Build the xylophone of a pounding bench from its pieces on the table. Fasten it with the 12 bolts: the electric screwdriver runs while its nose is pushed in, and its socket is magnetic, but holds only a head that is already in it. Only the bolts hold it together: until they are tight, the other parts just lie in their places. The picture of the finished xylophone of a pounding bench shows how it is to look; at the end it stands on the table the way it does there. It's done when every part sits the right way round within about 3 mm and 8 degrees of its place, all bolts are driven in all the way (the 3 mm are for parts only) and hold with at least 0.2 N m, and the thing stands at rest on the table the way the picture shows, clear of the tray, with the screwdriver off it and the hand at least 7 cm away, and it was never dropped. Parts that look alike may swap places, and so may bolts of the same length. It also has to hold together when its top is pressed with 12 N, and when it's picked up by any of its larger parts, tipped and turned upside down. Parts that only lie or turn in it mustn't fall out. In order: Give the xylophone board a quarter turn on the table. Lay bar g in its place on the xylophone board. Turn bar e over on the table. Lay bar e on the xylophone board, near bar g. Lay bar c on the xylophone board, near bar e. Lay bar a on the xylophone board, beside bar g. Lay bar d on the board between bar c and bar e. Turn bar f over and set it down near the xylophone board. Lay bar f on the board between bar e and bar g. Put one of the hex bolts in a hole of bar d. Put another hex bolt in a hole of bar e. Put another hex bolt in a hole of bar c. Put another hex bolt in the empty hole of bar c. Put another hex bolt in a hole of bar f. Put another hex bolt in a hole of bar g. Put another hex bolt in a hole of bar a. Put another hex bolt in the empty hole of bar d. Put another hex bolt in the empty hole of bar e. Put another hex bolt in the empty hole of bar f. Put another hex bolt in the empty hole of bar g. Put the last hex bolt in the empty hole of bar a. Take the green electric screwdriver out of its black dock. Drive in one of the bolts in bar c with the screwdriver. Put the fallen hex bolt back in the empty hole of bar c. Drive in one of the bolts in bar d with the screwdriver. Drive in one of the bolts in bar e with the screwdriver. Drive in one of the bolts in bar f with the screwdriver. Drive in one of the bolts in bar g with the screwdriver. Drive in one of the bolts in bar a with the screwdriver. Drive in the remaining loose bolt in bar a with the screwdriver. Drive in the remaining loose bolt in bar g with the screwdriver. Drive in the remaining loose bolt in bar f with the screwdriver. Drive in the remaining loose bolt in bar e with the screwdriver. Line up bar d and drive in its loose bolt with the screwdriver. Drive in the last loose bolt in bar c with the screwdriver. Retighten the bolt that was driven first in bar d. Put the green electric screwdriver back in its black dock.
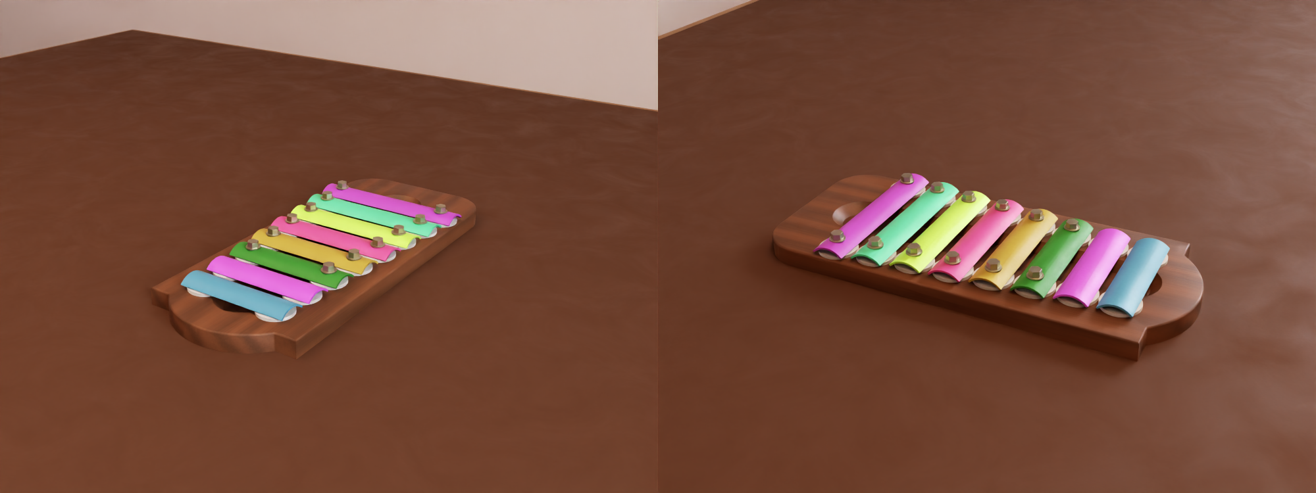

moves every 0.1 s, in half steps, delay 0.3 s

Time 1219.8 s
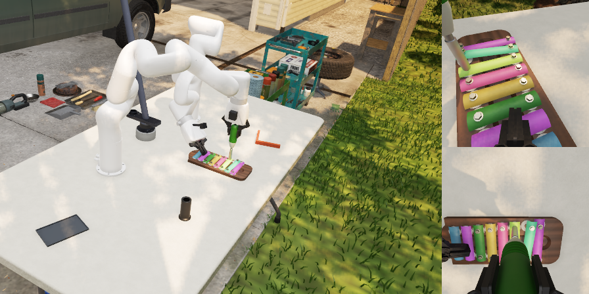C529 R541710658503600504591499458035e444618618 L509741659558556442429499429000e489615740

hold
hold
hold
hold
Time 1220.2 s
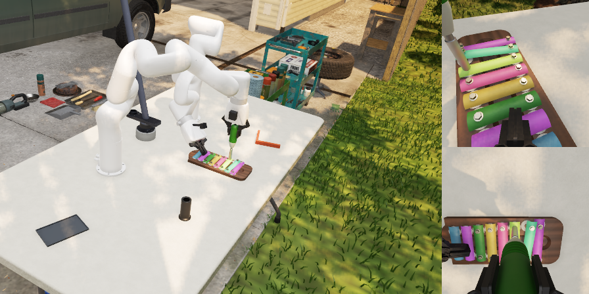C529 R541710658503600504591499458035e444618618 L509741659558556442429499429000e489615740

hold
hold
hold
hold
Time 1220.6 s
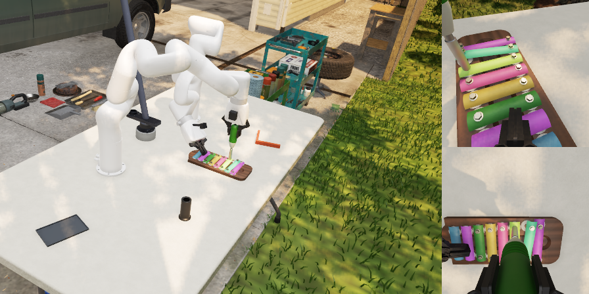C529 R541710658503600504591499458035e444618618 L509741659558556442429499429000e489615740

hold
hold
hold
hold
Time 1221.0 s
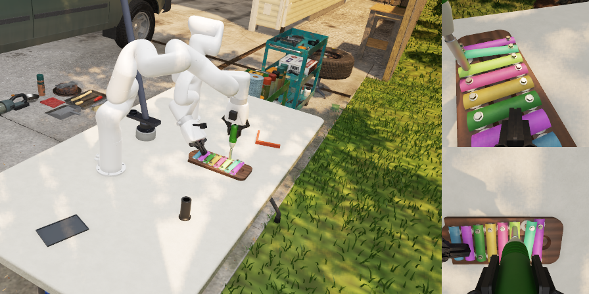C529 R541710658503600504591499458035e444618618 L509741659558556442429499429000e489615740

hold
hold
hold
hold
